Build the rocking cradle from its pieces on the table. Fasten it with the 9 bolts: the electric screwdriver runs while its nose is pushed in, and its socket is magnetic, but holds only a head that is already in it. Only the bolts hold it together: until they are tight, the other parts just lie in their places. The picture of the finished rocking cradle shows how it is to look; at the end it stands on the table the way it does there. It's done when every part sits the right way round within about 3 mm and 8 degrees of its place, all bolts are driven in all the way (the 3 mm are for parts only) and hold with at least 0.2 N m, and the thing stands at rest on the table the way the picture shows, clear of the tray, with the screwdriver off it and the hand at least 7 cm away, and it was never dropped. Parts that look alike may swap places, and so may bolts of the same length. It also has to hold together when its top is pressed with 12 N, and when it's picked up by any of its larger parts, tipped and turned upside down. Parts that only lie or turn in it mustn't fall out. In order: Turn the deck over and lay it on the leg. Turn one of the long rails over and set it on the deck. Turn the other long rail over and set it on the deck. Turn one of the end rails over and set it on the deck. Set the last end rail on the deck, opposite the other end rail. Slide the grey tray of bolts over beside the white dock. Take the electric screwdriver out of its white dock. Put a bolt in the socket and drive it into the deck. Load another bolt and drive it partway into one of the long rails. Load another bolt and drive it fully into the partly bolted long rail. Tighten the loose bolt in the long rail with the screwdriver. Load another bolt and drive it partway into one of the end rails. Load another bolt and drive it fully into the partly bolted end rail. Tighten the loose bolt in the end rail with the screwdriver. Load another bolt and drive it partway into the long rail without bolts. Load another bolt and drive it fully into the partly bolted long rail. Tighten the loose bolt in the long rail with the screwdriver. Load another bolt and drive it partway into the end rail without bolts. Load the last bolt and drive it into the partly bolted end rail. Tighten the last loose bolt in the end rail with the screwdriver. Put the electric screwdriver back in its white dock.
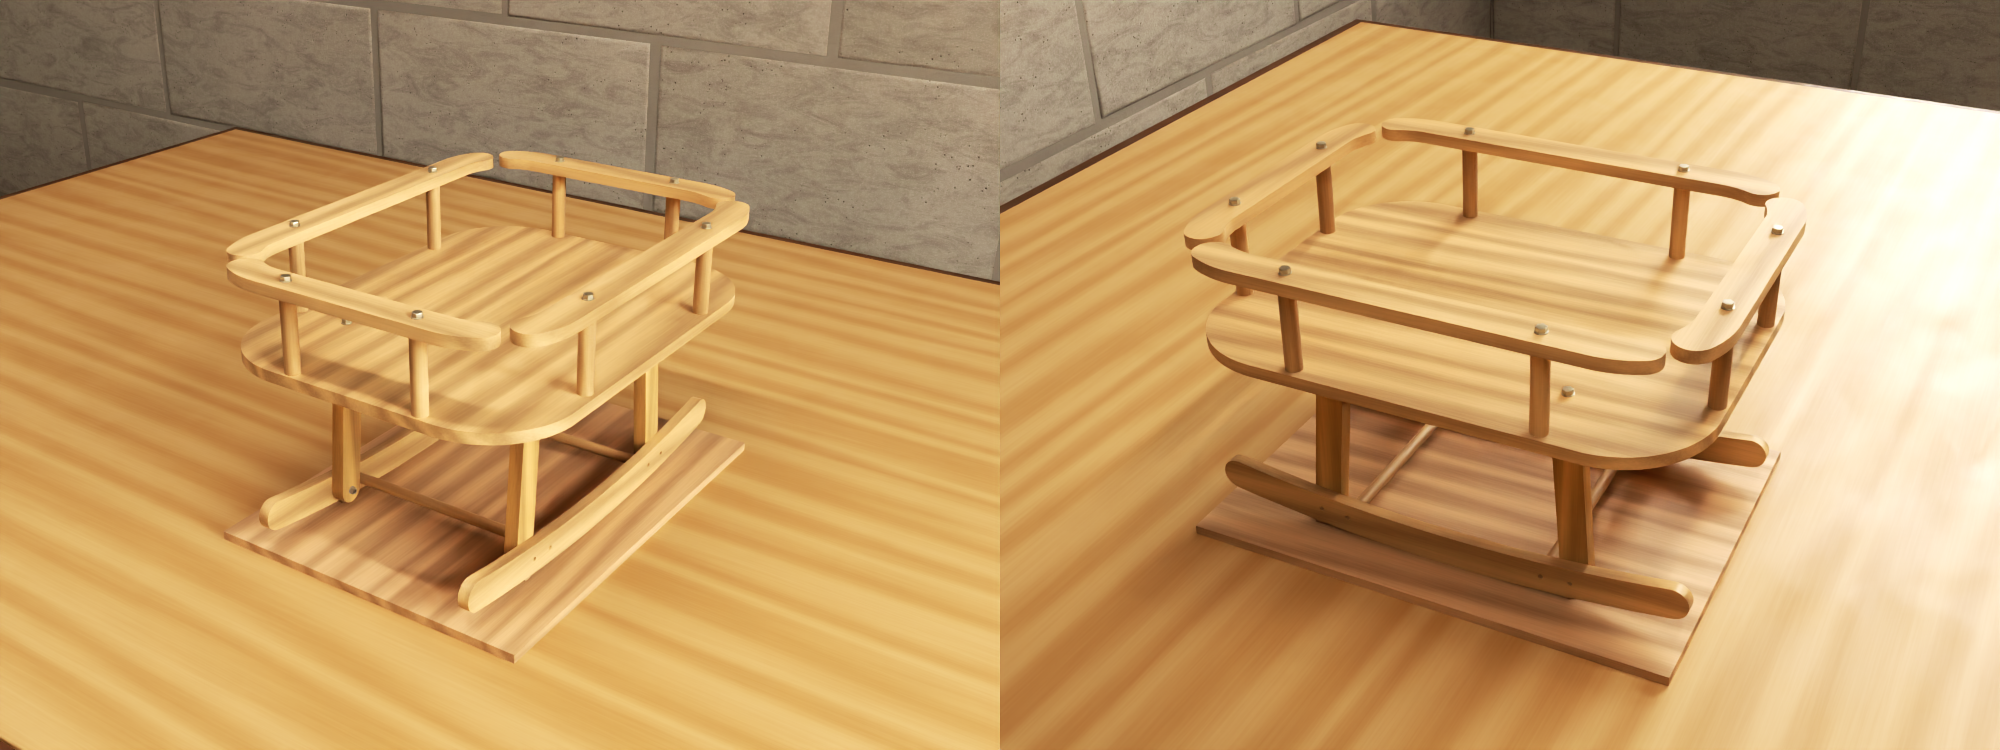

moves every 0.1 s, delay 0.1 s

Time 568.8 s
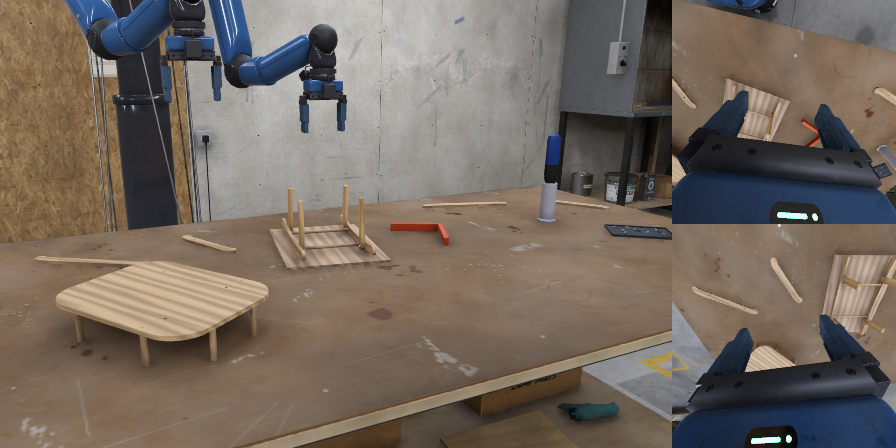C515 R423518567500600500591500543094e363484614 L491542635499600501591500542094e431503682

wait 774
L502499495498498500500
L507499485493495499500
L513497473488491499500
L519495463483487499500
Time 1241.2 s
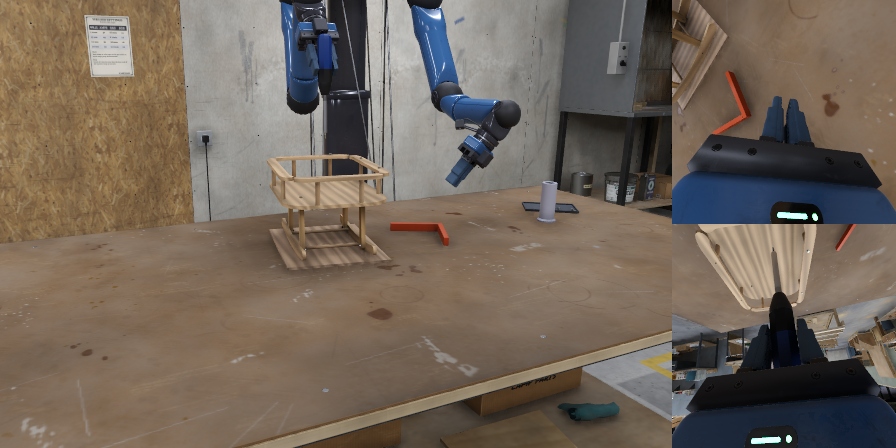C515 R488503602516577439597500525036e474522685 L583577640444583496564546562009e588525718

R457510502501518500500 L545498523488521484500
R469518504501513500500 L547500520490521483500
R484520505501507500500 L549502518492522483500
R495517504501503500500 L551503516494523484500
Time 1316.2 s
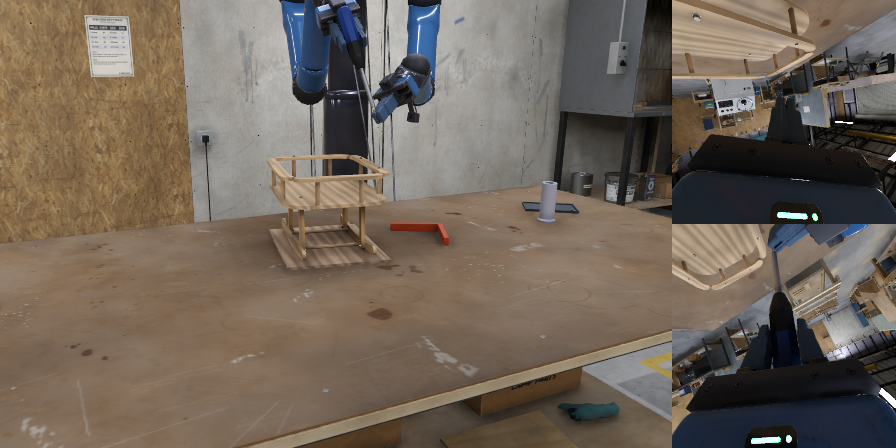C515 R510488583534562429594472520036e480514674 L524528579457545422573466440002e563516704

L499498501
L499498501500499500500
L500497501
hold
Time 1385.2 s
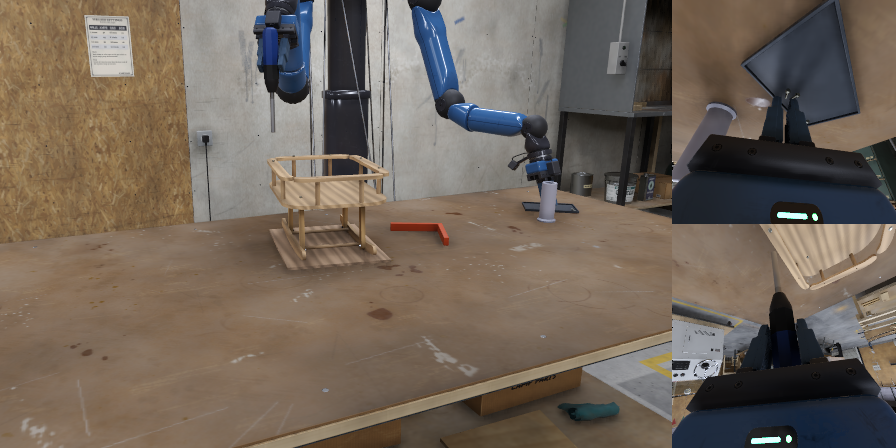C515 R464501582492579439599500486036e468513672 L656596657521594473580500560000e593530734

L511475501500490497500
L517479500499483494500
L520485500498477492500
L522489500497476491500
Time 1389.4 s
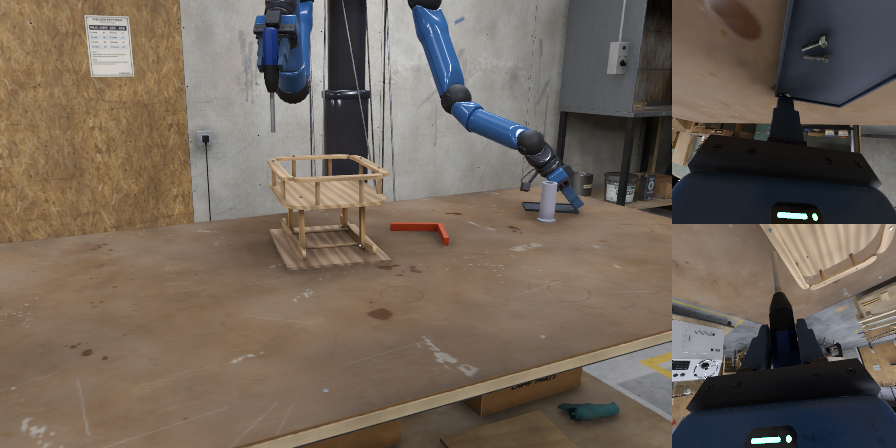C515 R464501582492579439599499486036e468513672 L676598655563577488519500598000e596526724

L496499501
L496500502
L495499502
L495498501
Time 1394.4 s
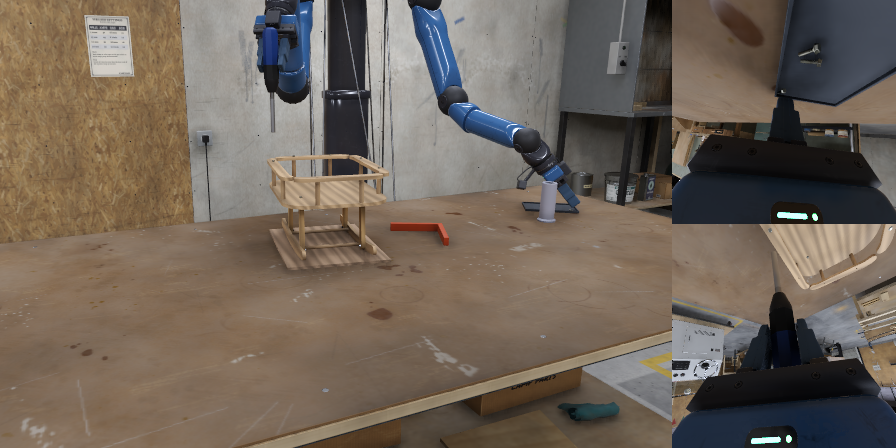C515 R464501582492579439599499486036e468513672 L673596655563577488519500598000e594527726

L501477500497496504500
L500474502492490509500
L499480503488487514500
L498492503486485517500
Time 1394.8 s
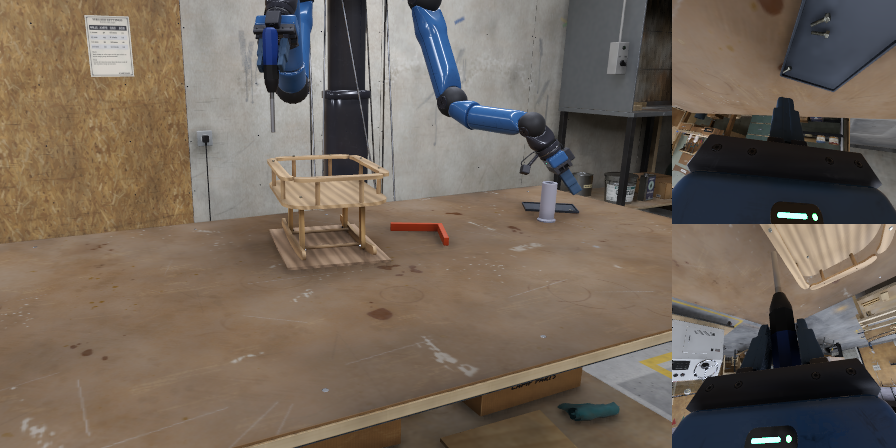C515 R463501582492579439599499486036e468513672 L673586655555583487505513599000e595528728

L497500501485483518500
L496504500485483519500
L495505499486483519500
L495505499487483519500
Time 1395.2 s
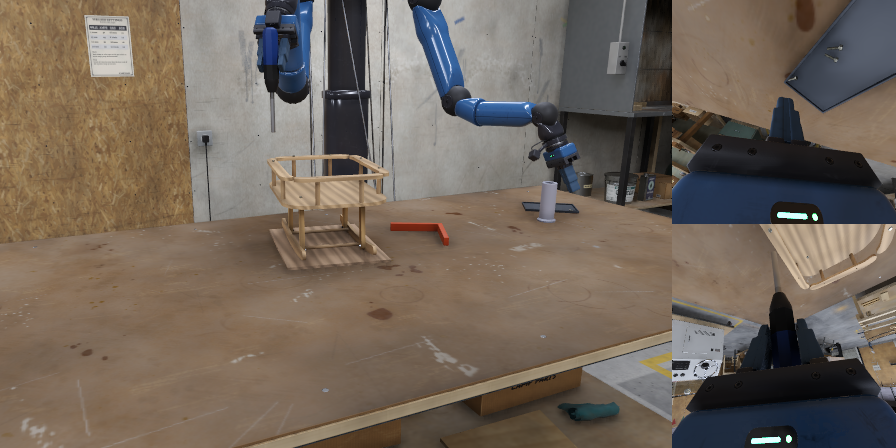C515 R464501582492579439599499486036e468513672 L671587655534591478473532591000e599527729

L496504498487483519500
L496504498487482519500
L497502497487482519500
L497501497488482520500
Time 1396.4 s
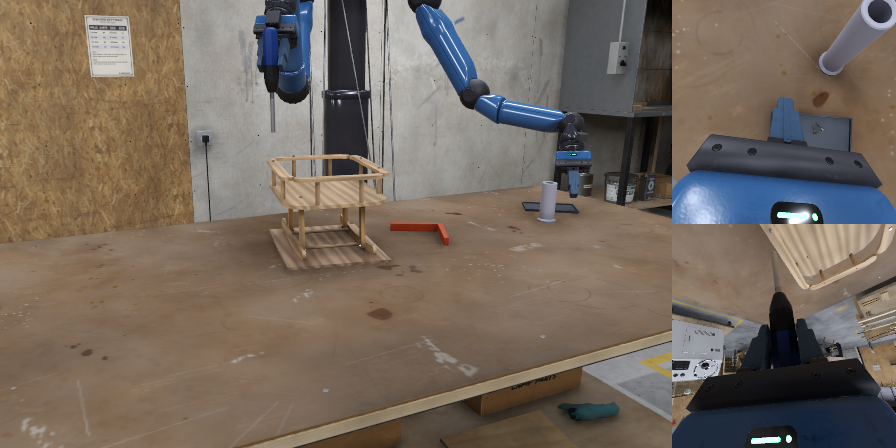C515 R464501582492579439599499486036e468513672 L670590650489578438402503521000e614521731

L502514501499497503500
hold
L500500500
hold
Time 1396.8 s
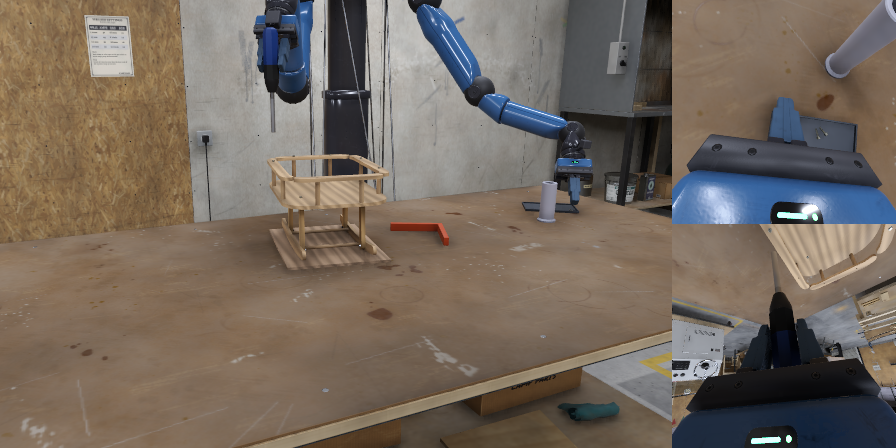C515 R464501582492579439599500486036e468513672 L670593650488577437402500519000e616519730

hold
L500500501
hold
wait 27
L500503501
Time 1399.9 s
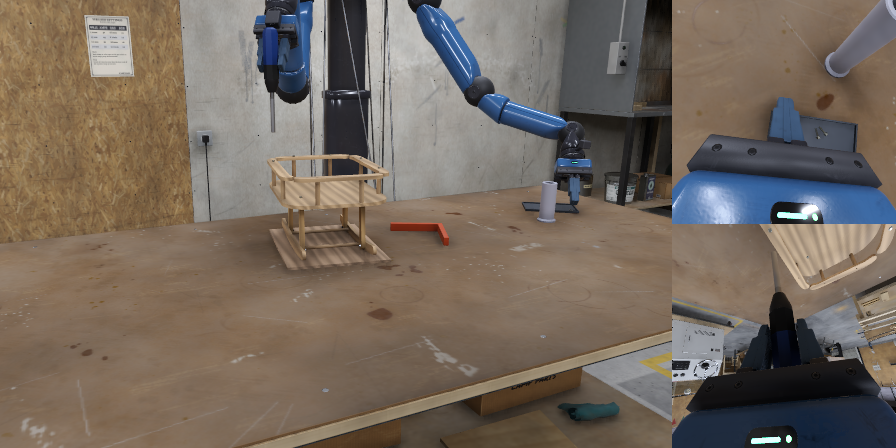C515 R464501582492579439599499486036e468513672 L670594650488577437402500519000e616519730

L500507501
L500507500
L500506500
L501504500
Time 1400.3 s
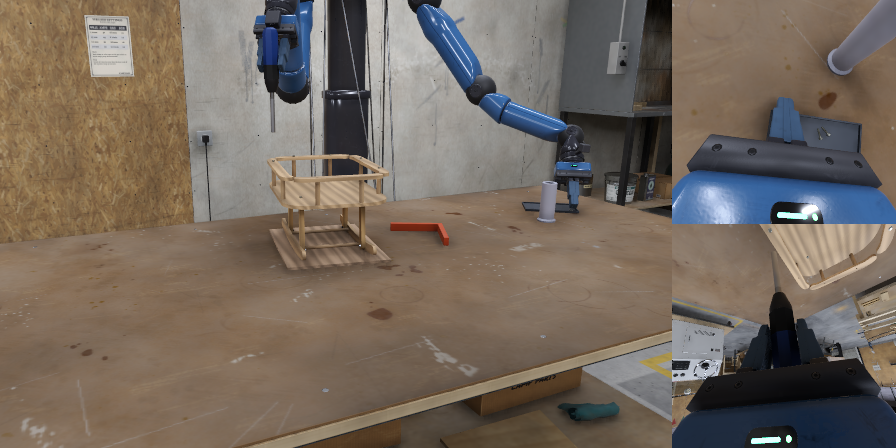C515 R464501582492579439599499486036e468513672 L670597650488577437402500519000e617518729

L501502501
L500501502
L500500503
L501500504
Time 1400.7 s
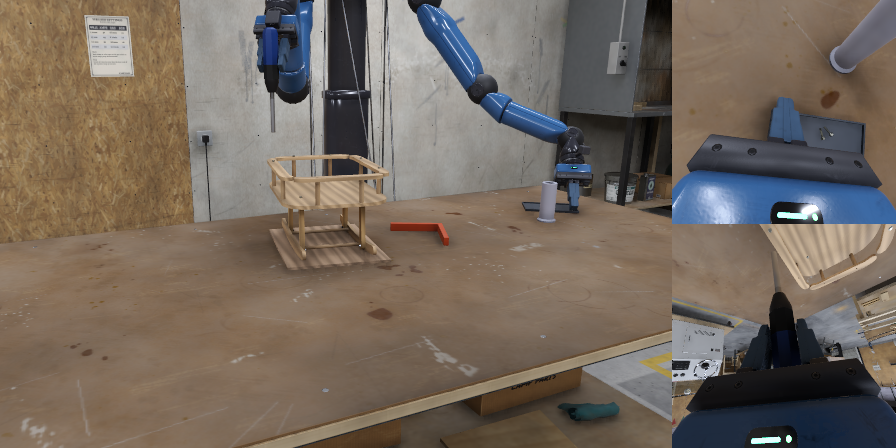C515 R464501582492579439599499486036e468513672 L670598651488577437402500519000e618518729

L501500505
L501500505
L500499504
L500496502
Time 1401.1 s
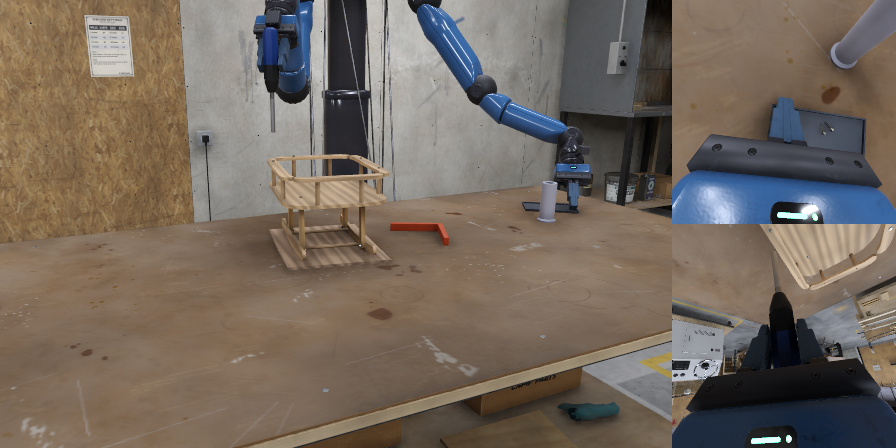C515 R464501582492579439599500486036e468513672 L670598652488577437402500519000e617518730

L500494501
L500495500
hold
hold
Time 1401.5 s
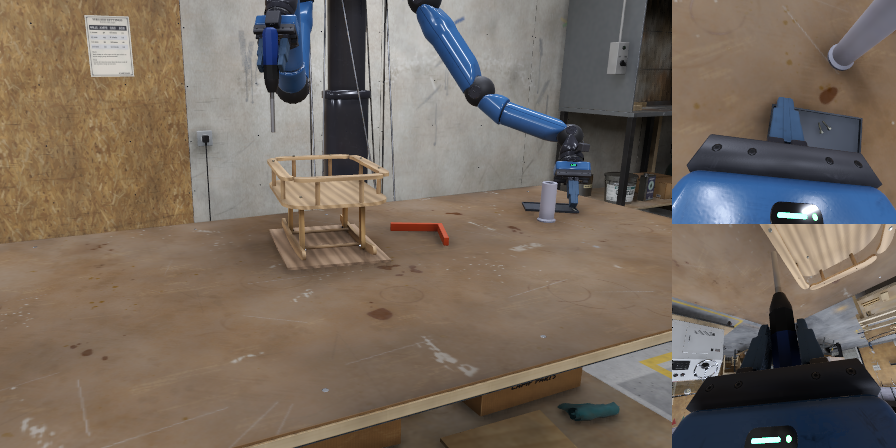C515 R464501582492579439599499486036e468513672 L670596652488577437402500519000e616519730

hold
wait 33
L500498501500500500514
L500491500500501498510
L500484500500504496500
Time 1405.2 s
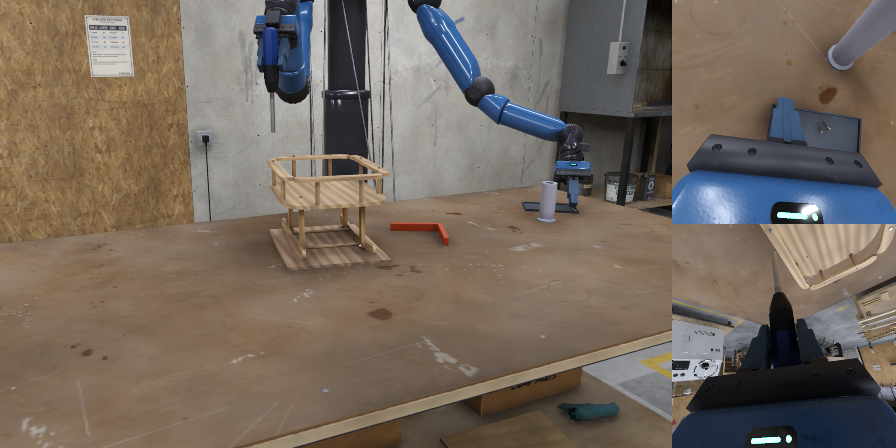C515 R464501582492579439599500486036e468513672 L670594652489577437402502519003e615520731

L499483500500510492500
L499487500500515487500
L500491500501518483500
L501493500501520482500
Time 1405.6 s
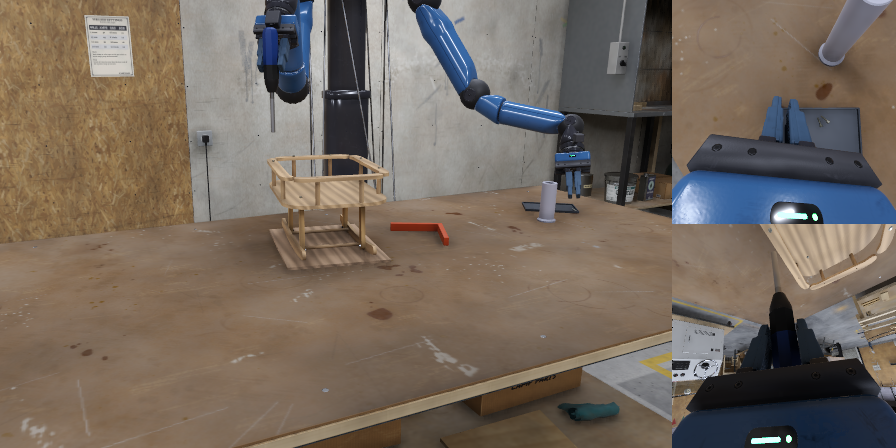C515 R464501582492579439599499486036e468513672 L670589652491580440410519539010e612522732

L501494500501521482500
L500495500502521482500
L500495500502521482500
L500495500502521482500
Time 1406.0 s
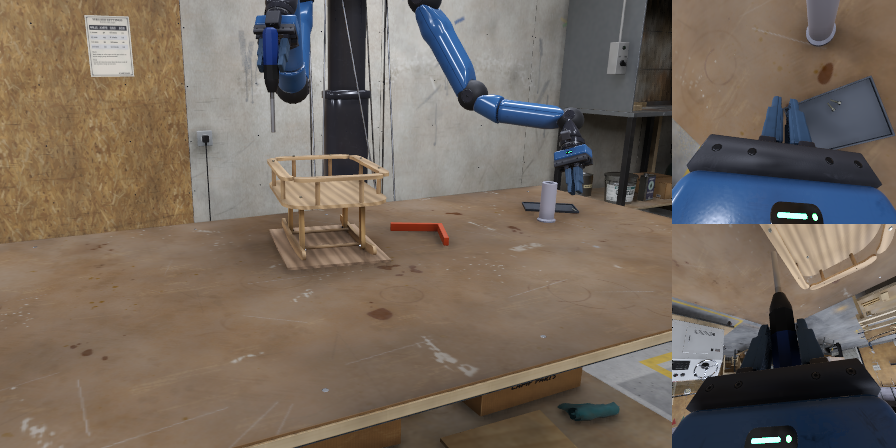C515 R464501582492579439599500486036e468513672 L671586652494583445436539566010e611523731

L501496500502521482500
L502496501502521483500
L503497501503521483500
L502497500503522483500
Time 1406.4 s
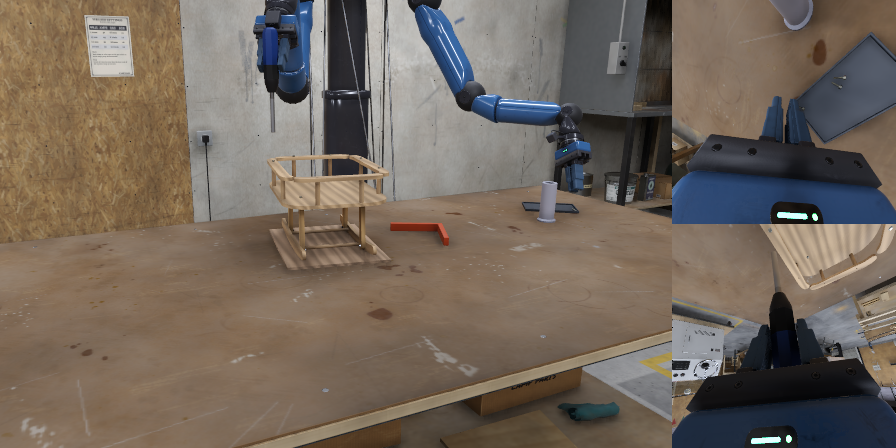C515 R464501582492579439599499486036e468513672 L671585652500586449473549583010e609523731

L501496499504522483500
L502496500504521483500
L502497500504522484500
L501497500504522484500
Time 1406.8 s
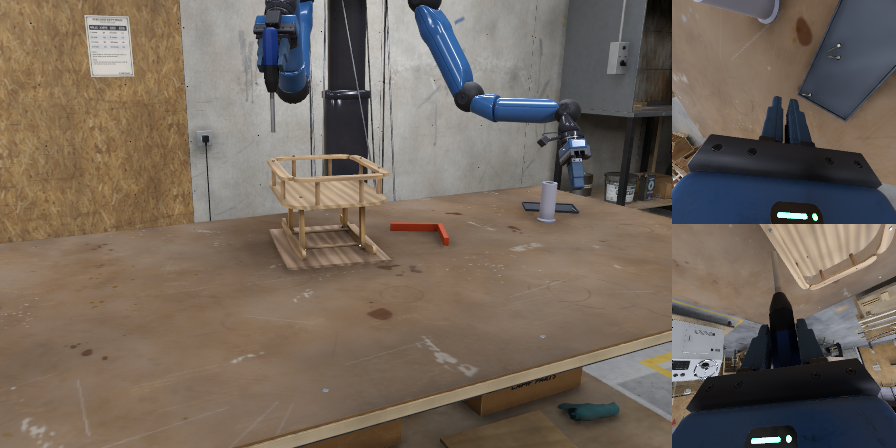C515 R464501582492579439599499486036e468513672 L672584652505589454516545588010e608524730

L502497500504522484500
L502499501505522484500
L503500500506522485500
L503502500506522485500
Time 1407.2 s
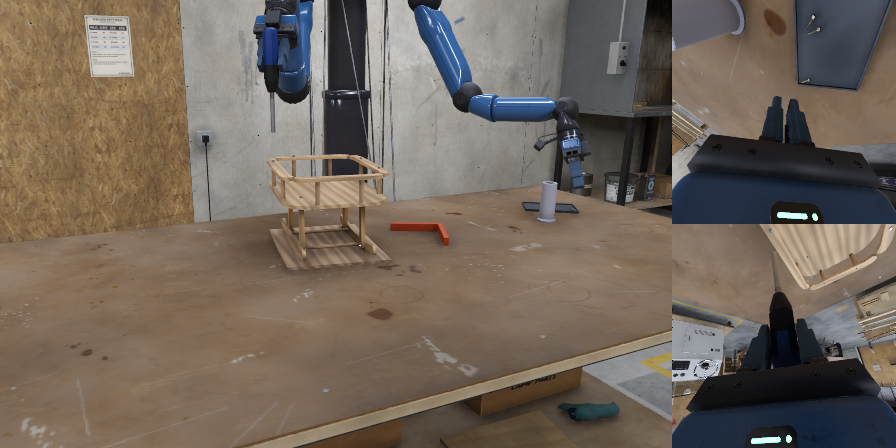C515 R464501582492579439599499486036e468513672 L673583652511590457550532580010e607524730

L504504500506522484500
L503507500506522485500
L502513499506521487500
L501519500506518488500
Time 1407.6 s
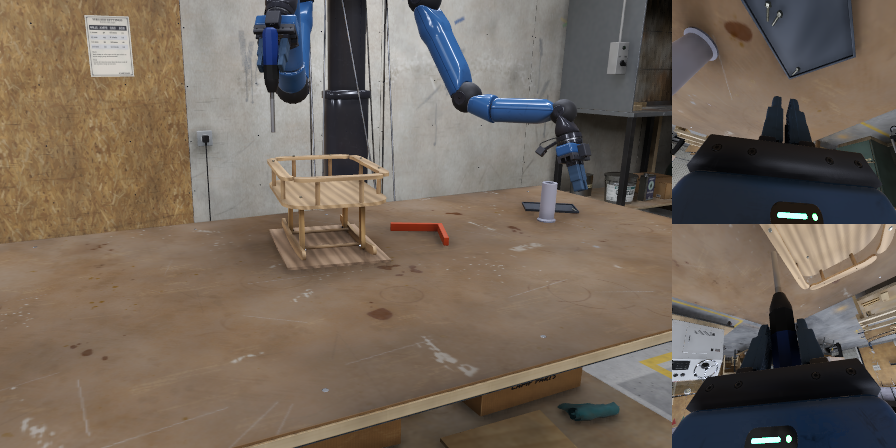C515 R464501582492579439599499486036e468513672 L675586652517591461580510559010e606524729

L501521500503511492500
L501518501501504497500
L501510501
hold
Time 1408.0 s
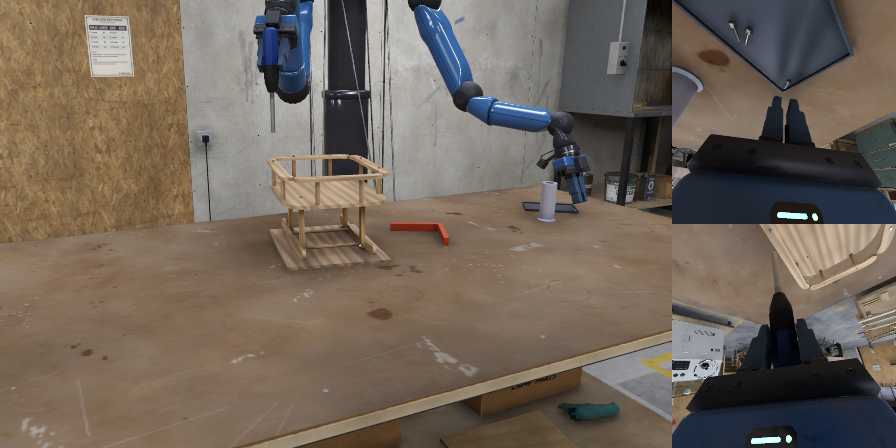C515 R464501582492579439599499486036e468513672 L675595652520591463588500547010e606523727

hold
hold
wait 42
L499502500500504500500
L497505500500509500500
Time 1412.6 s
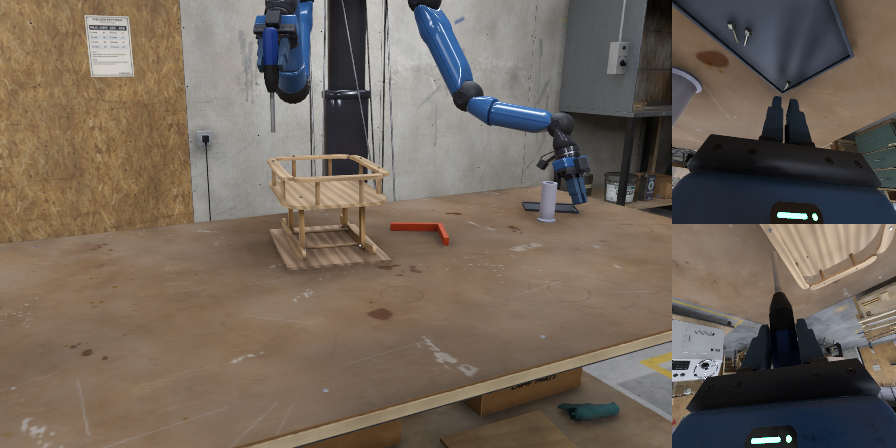C515 R464501582492579439599499486036e468513672 L675595652520591463588500548010e606523727

L498506501500511500500
L498506501500510500500
L499505501500508500500
L500504501500505500500
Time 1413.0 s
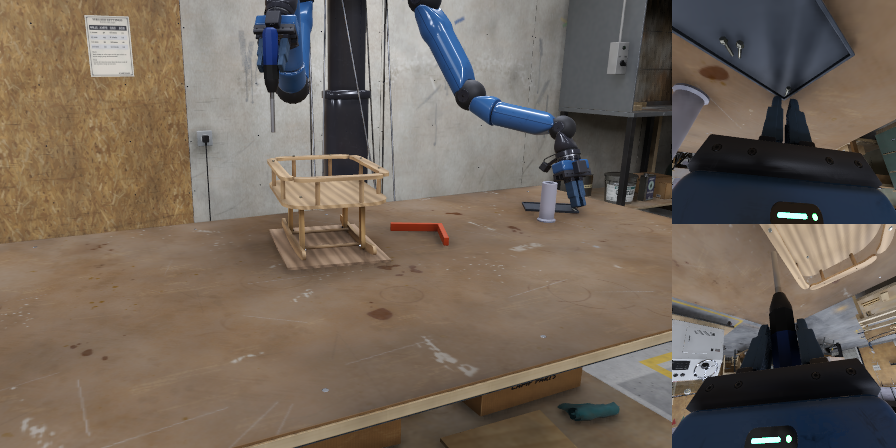C515 R464501582492579439599499486036e468513672 L674598652513591460594500533010e609522727

L501503500
L500503500
L500504501
hold
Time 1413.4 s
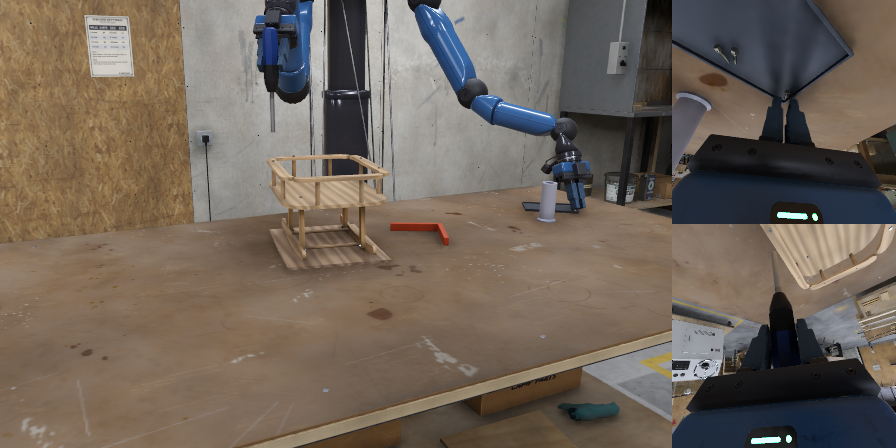C515 R463501582492579439599499486036e468513672 L674599652512591460595500530010e610521726

hold
L500505501500500500490
hold
hold
hold
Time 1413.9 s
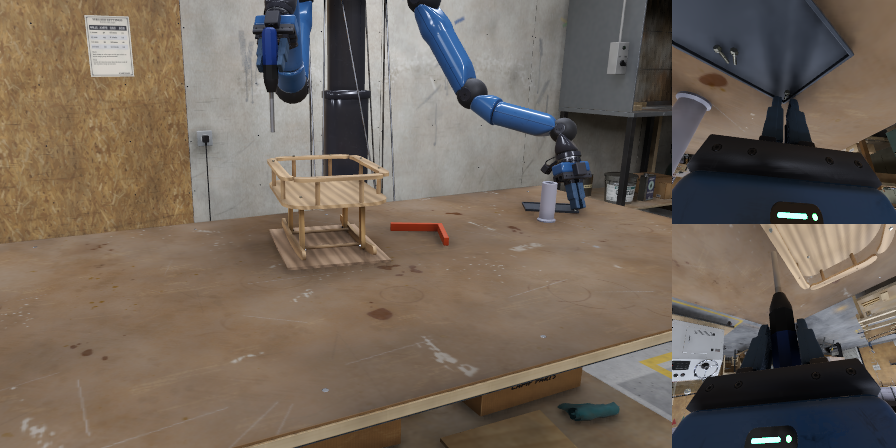C515 R463501582492579439599499486036e468513672 L674598652513590459595500530010e610521726

hold
hold
hold
hold
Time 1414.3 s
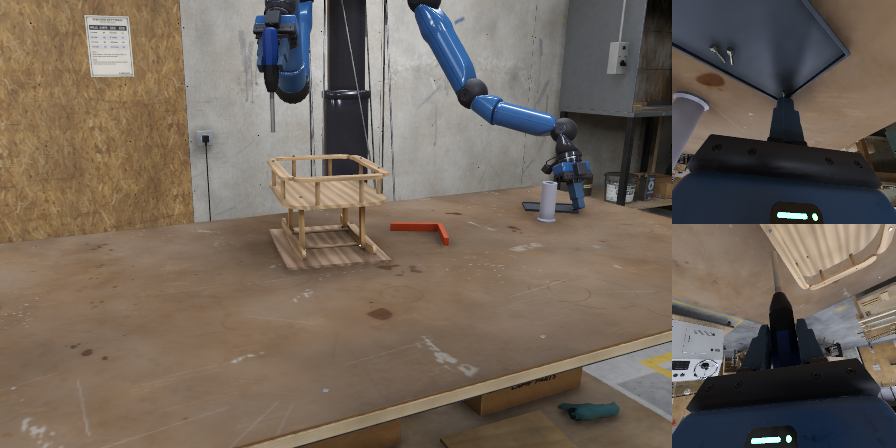C515 R464501582492579439599499486036e469513672 L675598652513590459595500530000e610521726

hold
hold
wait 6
L497505500500500501514
L497505500500500501510
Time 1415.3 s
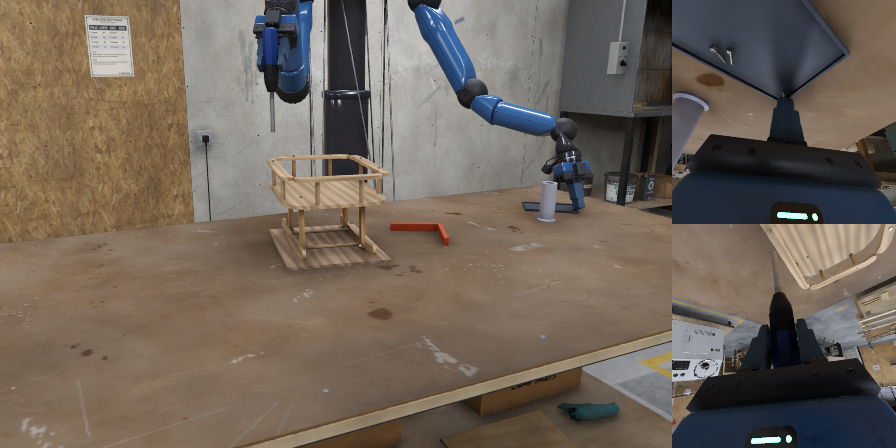C515 R463501582492579439599499486036e468513672 L675598652513590459595499530000e610521726

hold
hold
L500504501
L500499500
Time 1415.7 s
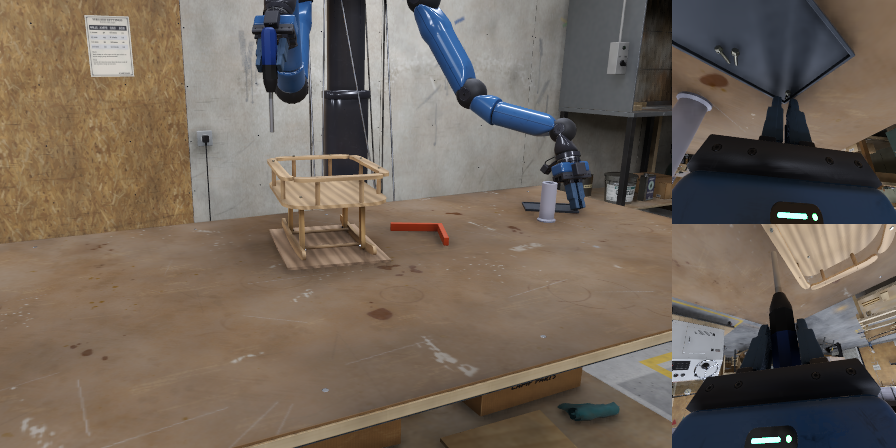C515 R463501582492579439599499486036e468513672 L674598652513590459595500530010e609521726

L501493500501500501500
L501485500503500501500
L499482501506500502500
L498491501506500502500
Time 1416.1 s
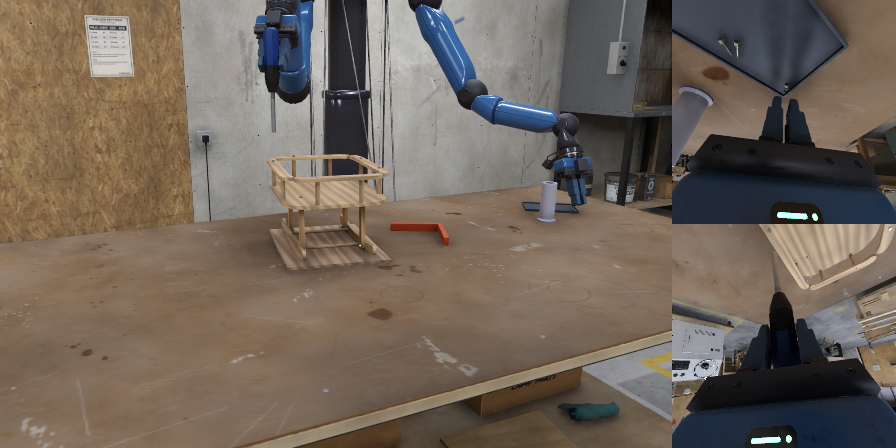C515 R464501582492579439599500486036e469513672 L674594652511593464595500530010e610521726

L498504501504500501500
L499507501
hold
hold
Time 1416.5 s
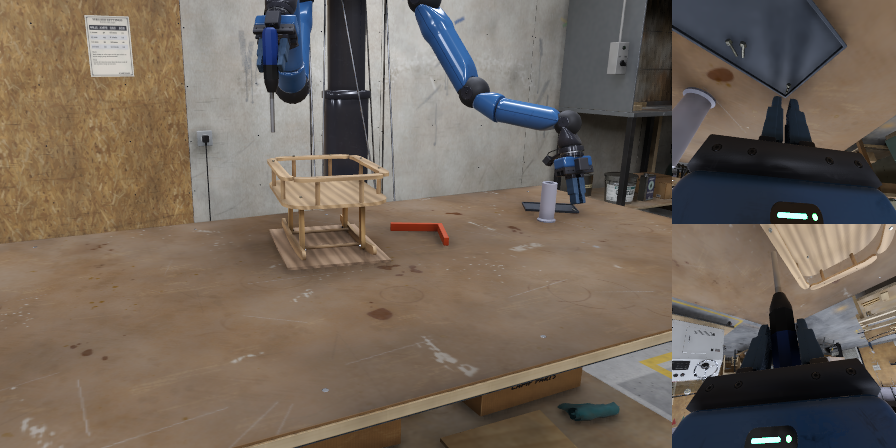C515 R463501582492579439599499486036e468513672 L674595652510594467595500530010e610520724

hold
hold
hold
L500500500
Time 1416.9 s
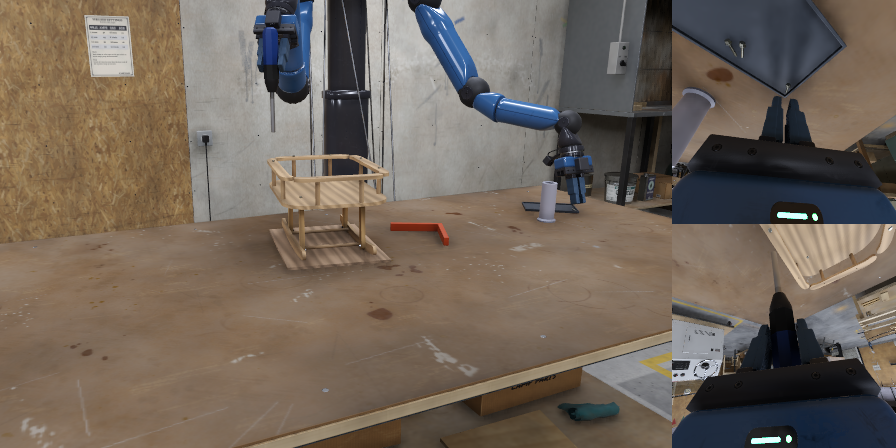C515 R463501582492579439599499486036e468513672 L674595652510594467595500530010e611520724

hold
hold
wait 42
L500502500
L500506500
